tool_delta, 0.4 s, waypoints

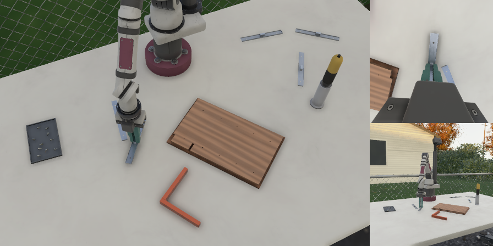R -155 1043 646, 0 100 0, -98 0 21, 7. Camera 1071, 0 83 56, 100 0 0

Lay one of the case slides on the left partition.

R496480483500500471493
